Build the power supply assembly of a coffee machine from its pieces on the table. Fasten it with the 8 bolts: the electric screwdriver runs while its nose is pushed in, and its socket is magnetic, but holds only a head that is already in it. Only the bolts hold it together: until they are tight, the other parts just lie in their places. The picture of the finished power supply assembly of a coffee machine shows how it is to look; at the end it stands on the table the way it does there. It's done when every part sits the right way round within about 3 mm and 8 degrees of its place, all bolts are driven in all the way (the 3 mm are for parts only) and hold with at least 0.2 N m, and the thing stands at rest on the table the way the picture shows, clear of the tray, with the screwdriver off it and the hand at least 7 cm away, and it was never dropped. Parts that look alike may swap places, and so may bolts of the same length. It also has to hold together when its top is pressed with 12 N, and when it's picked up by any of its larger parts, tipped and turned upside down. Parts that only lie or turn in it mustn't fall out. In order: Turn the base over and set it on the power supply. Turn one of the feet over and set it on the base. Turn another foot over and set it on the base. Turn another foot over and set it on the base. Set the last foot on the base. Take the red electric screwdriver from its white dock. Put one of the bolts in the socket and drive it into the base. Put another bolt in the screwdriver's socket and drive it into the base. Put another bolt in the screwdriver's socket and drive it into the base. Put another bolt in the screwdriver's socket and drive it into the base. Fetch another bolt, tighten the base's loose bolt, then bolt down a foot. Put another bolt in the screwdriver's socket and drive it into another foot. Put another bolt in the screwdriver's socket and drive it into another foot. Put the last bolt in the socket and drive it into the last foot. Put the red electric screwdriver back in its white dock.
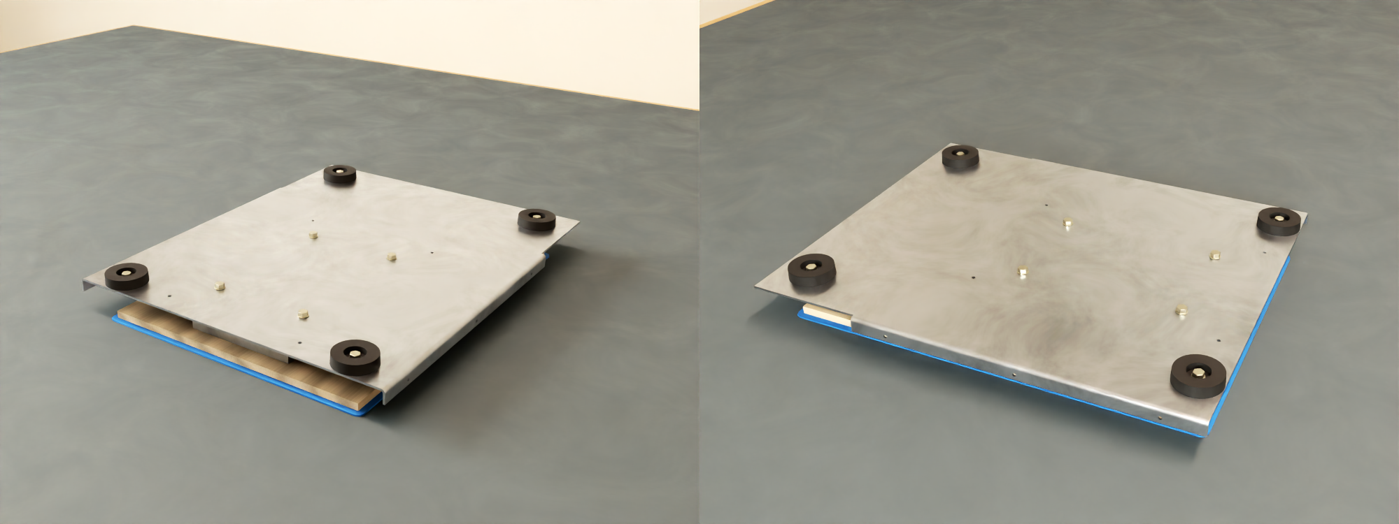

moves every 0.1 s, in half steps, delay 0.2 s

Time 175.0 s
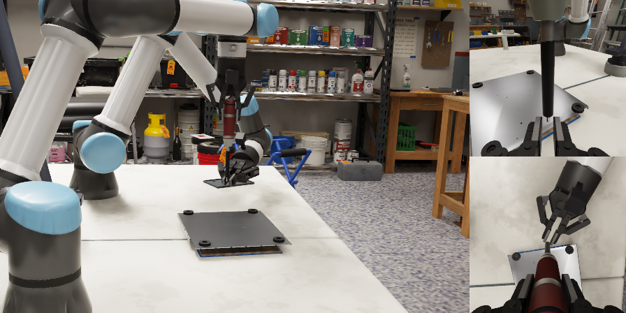C511 R497549646500600500600500507032 L498593649466525409406500535012

R518526447 L513496568513478515500
R524556432 L512500572517468523500
R522562431 L508504567521462527500
R517556440 L505508567525458529500
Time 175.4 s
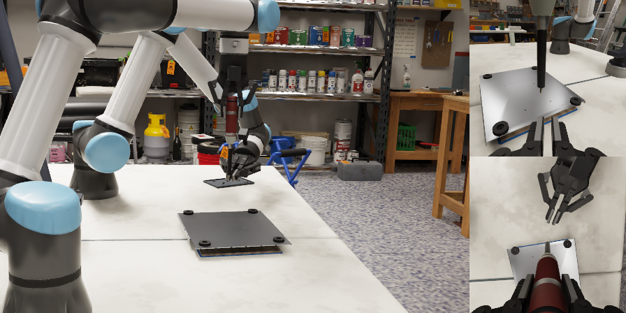C511 R499548640500600500600500507032 L500592660472528408404493527008

R511544461 L504508566525458529500
R506538479 L504508566525456529500
R503534492 L504508566525456529500
R502522499 L504508566525456529500
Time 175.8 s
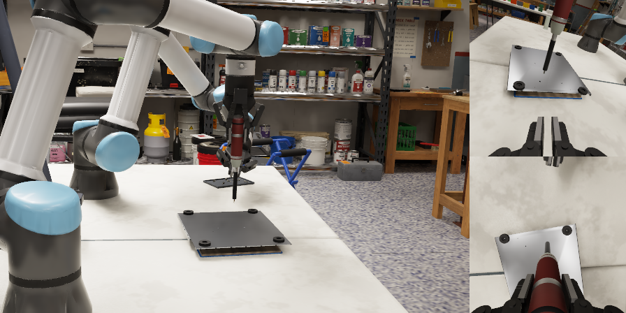C511 R502561628500600500600500507032 L502593674493539408404471495008

L505508567525456529500
L505508567525458529500
L503508568526456530500
L502508567526456530500
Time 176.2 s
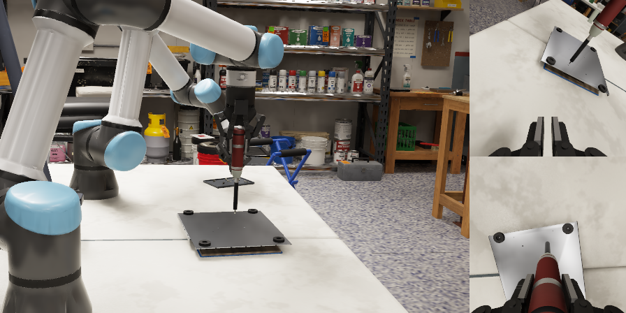C511 R503566627500600500600500507032 L503595689512555418420456459008

L502508570526456530500
L501510568525458529500
L502510570526456530500
L502508570526456530500
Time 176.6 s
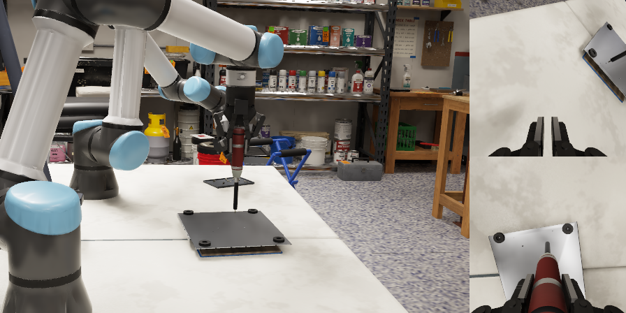C511 R503566627500600500600500507032 L503596704522573435450451429008

L503508568528456529500
L503510568528458529500
L502510570526456530500
L501508568526456530500
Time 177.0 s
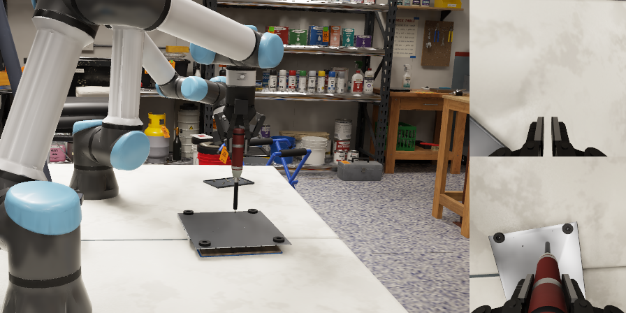C511 R503566627500600500600500507032 L504598719522587457487459410008

L502506570526456530500
L501506568526458530500
L501508568525458529500
L501516557522464526500
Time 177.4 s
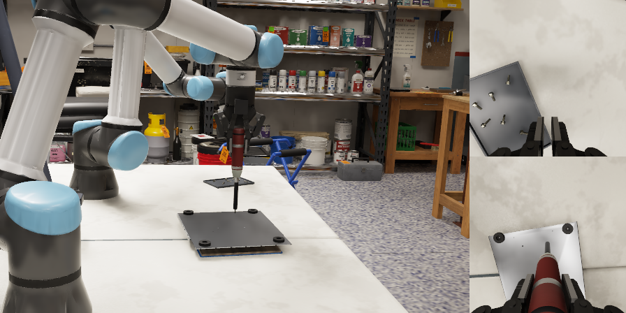C511 R503566627500600500600500507032 L504600734512597479525477406008

L500528540517474520500
L501534523510486512500
L502536509
L501526502
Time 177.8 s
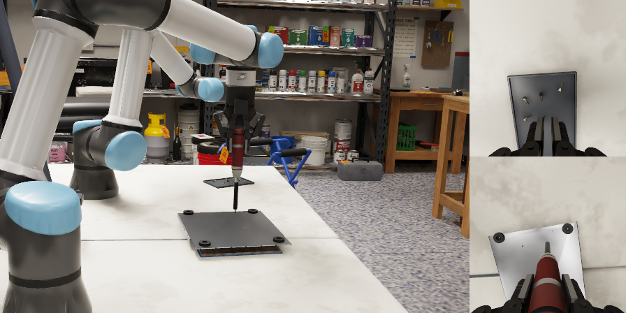C511 R503566627500600500600500507032 L504603747497600495552497414008

L499512498
hold
hold
hold
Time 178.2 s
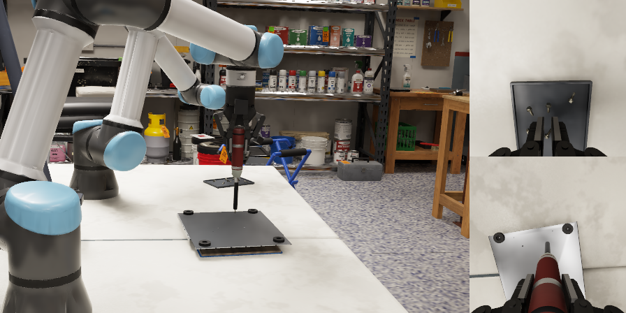C511 R503566627500600500600500507032 L504609748495600497553500415008

L500500500500498500500
hold
L500500500500500500500
hold
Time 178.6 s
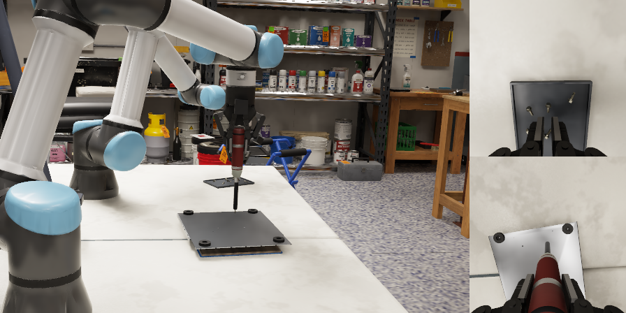C511 R503566627500600500600500507032 L504609748496600497554500416008

hold
hold
hold
hold
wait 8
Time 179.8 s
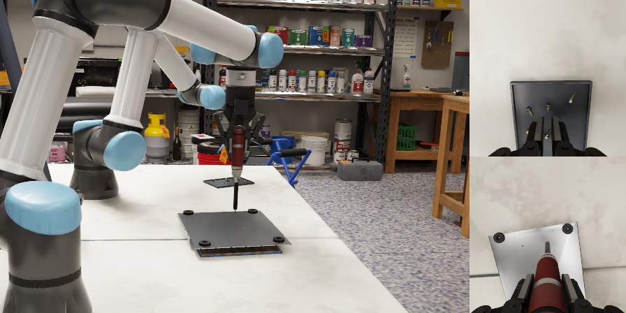C511 R503566627500600500600500507032 L504609748496600497554500416008

hold
hold
hold
hold
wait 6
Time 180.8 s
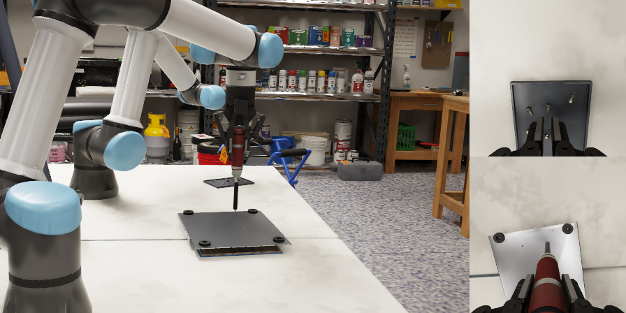C511 R503566627500600500600500507032 L504609748496600497554500416008

hold
hold
hold
hold
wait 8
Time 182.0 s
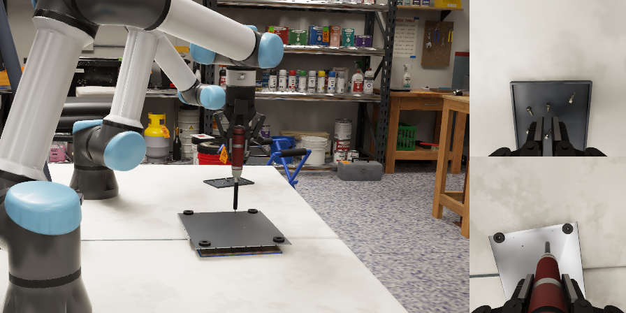C511 R503566627500600500600500507032 L504609748496600497554500416008

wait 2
R500500500 L500500500500502500500
R500504500 L500504500500506500500
R499506498 L499508498500508500500
R500506500 L497512500500510500500
R500504500 L497512500500508500500
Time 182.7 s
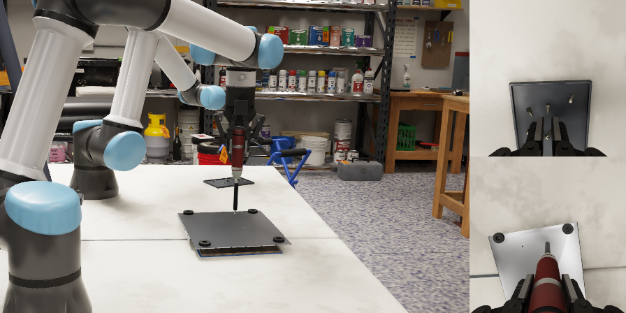C511 R503567627500600500600500507032 L504609748495600497551500414008

R499504498 L499514498500504500500
R499502498 L500512500
R500502500 L500510500
R500502500
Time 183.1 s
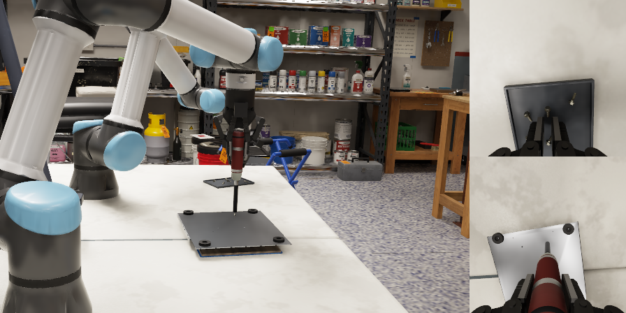C511 R503568627500600500600500507032 L504612747495600497547500412008

L500504500
hold
L500502500
hold
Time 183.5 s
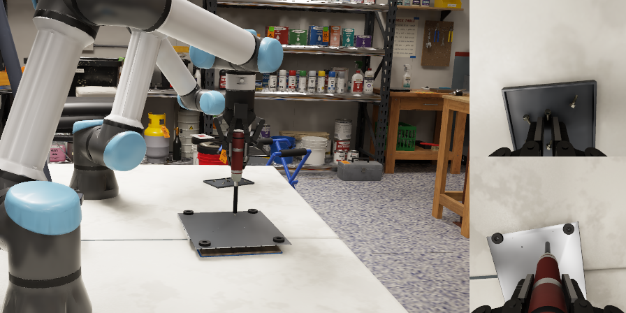C511 R503569627500600500600500507032 L504613748495600497547500412008

L500502500
hold
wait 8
R500500500 L500500500500500500495
R500502500
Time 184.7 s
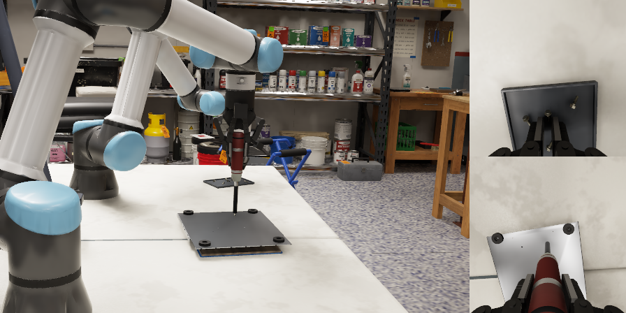C511 R503569627500600500600500507032 L504614748495600497547500412008

R500504500 L500500500500500500495
R500506500
R500508500
R500510500
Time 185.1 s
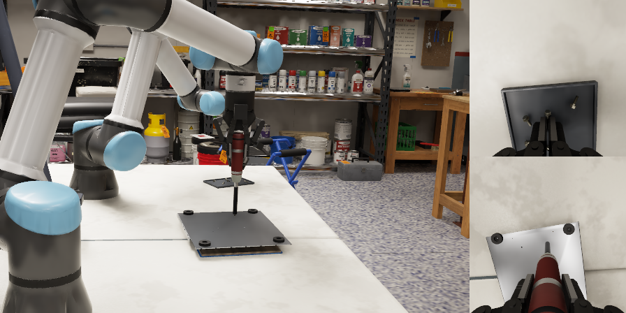C511 R503569627500600500600500507032 L504614748495600497547500412002

hold
hold
hold
hold
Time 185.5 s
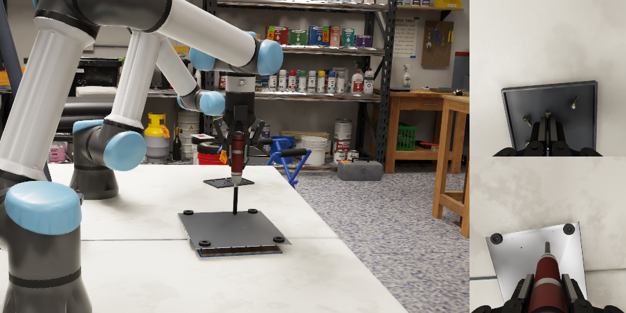C511 R503570627500600500600500507032 L504614748495600497547500412002

hold
hold
hold
hold
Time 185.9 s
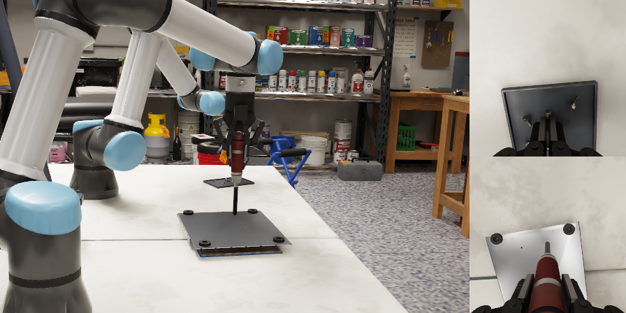C511 R503570627500600500600500507032 L504614748495600497547500412002

hold
hold
hold
hold
